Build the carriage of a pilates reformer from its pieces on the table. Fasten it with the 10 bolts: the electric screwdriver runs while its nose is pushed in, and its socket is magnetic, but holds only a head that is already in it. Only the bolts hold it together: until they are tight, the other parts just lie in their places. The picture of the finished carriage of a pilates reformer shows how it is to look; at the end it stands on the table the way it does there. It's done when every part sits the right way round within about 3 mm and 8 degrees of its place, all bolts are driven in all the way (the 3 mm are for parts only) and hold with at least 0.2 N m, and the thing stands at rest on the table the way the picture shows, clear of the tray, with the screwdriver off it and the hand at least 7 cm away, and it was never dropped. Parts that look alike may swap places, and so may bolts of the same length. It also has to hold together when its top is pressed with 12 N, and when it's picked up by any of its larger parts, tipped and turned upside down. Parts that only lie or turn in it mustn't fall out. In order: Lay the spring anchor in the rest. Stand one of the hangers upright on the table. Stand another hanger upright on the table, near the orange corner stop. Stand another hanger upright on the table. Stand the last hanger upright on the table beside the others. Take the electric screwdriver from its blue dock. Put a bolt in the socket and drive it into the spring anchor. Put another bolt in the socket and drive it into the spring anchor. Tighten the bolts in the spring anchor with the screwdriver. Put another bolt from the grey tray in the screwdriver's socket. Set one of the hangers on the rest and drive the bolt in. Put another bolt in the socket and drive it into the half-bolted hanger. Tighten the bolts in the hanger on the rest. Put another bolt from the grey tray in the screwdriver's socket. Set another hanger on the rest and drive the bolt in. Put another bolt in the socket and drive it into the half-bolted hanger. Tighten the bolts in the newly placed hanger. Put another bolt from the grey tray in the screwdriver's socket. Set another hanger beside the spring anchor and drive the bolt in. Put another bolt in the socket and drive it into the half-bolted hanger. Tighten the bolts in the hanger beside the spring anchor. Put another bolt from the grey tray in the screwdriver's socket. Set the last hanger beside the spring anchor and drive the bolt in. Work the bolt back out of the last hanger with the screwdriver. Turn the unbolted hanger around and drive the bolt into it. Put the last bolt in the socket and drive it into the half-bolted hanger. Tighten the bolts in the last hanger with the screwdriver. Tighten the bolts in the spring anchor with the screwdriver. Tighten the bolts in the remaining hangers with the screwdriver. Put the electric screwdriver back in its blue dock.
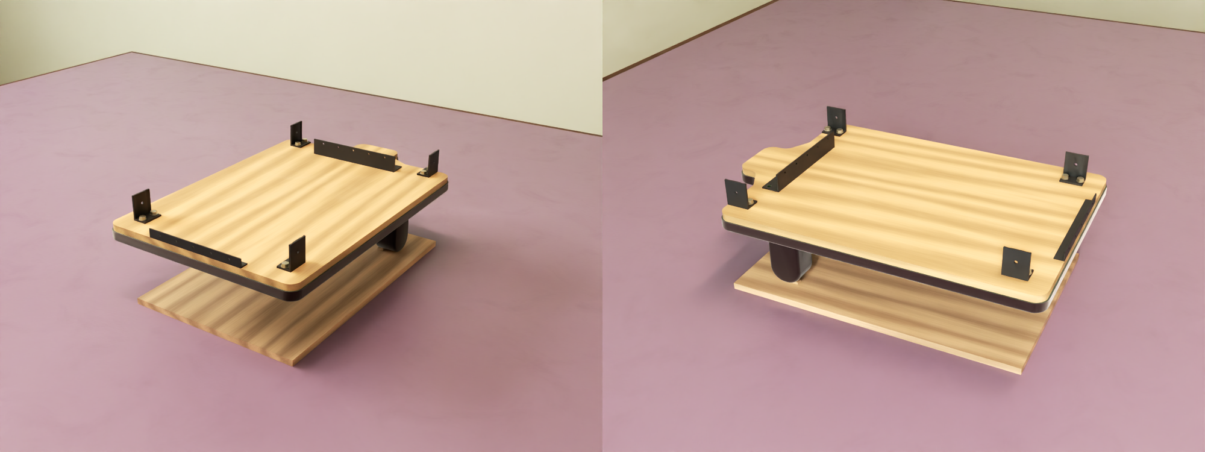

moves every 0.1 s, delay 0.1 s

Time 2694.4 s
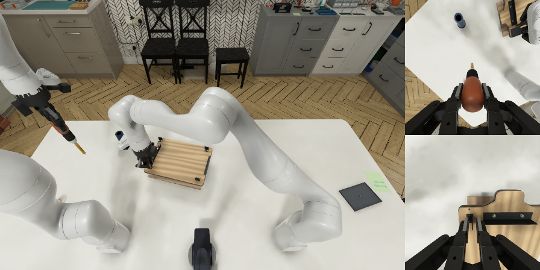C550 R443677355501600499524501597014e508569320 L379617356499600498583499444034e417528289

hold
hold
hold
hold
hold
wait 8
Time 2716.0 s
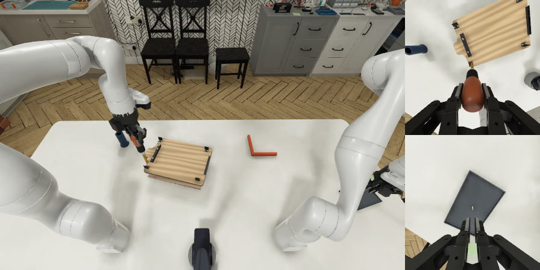C550 R681688330501600500428501569008e622563355 L440634355499600497583499444034e417528286

hold
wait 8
R500501500
R500507500500499500500 L500503500
R500515500 L499508499
R500521499500498500500 L499510499
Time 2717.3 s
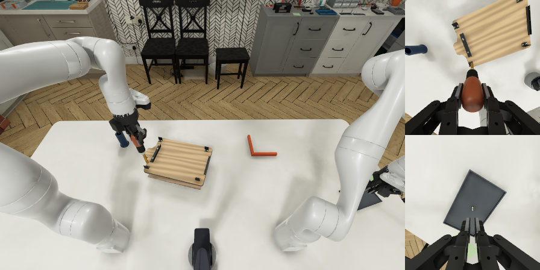C550 R681690330501600500427501569008e623564355 L440635355499600497583499444034e417528286

R501522500 L500509499
R500518500500499500500 L500507499
R500510500 L500505499
R500505499 L499503500
R500504500 L499502500
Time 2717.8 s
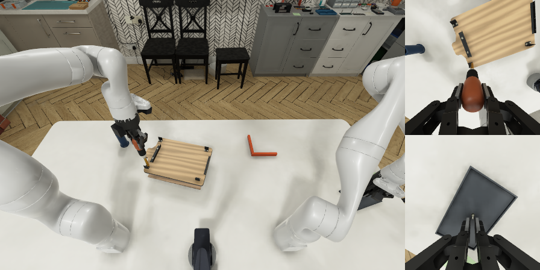C550 R681699330501600500426501568008e628569357 L440639354499600498583499444034e418528287

R500504500 L499501499
R500503501 L500500499
hold
L501499499
L502499499
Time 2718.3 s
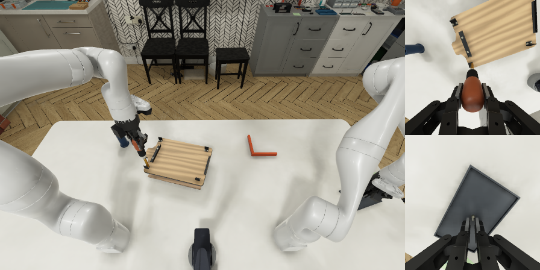C550 R681700329501600500426501568008e629570357 L440640354499600497583499444034e418528287

hold
hold
L500500501
L499500501
L498500500
hold
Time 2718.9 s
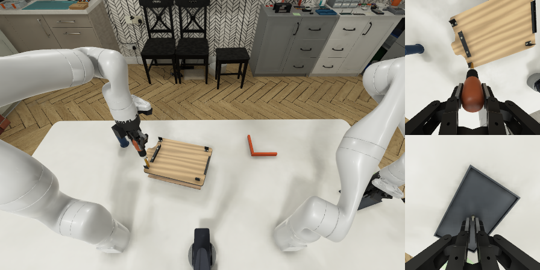C550 R681700329501600500426501568008e629570357 L441640354499600497582499443034e418528287

L500501500
hold
L500501500
hold
hold
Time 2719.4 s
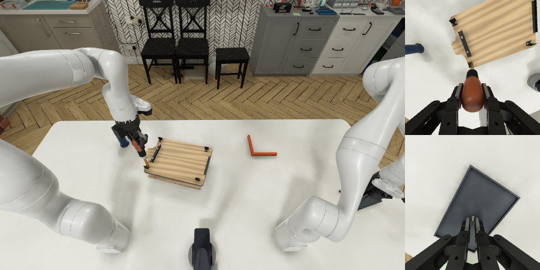C550 R681700329501600500426501568008e629570357 L440641354499600497582499443034e418528288

hold
hold
hold
hold
hold
hold
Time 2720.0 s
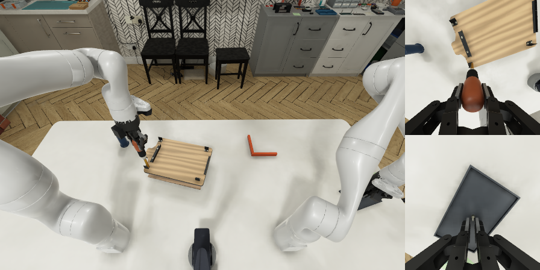C550 R681700329501600500426501568008e629570357 L440640354499600497583499444034e418528287

hold
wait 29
R500501500500500500495
hold
L500500501
hold
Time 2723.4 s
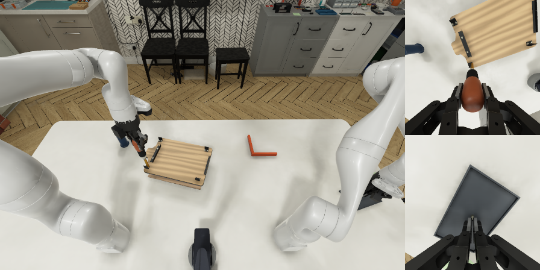C550 R681700330501600500426501568002e629570357 L440640354499600497583499444034e418528287

hold
hold
L500500501
hold
R500501500 L499500499
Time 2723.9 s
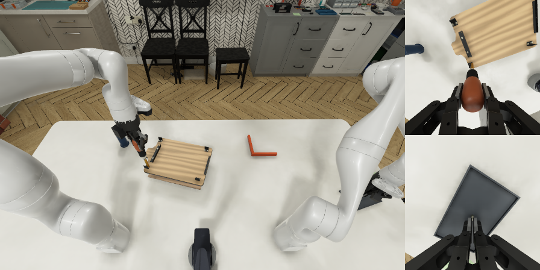C550 R681700330501600500426501568002e629570357 L440641354499600498583499444034e418528288

R500497500
R500493501 L501499498
R501490501 L502499500
R501491501 L502499501
R501494500 L500500502
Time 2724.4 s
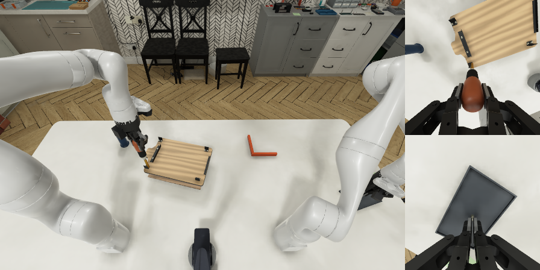C550 R681698330501600500426501568002e627568356 L440641354499600497583499444034e418528288

L499500501
hold
L499499499
L500499498
L502499498
